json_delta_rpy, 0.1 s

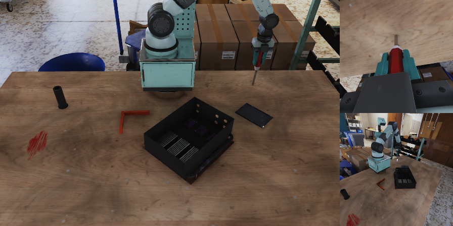R -23 459 147, 2 0 -100, -1 -100 0, 27. Camera 1176 1 897, -74 1 -67, 1 100 0

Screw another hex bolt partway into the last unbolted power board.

{"arm": {"position": {"x": 1.6, "y": -0.1, "z": 6.7}, "grip": 0.00}}
